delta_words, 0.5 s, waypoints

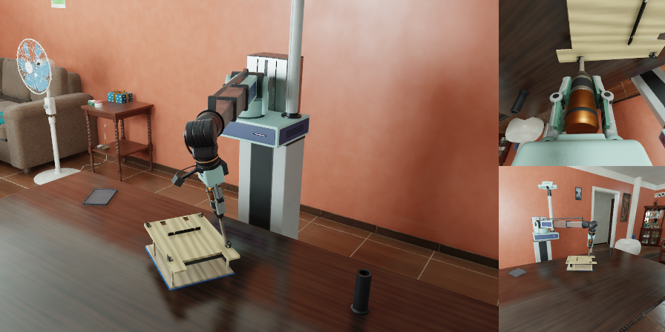R -75 567 1213, 18 97 16, -46 -6 89, 34. Base. Camera 792, 1 35 94, 100 -3 0

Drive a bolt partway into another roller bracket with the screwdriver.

R down 6 away 1 tipaway 0 close 34
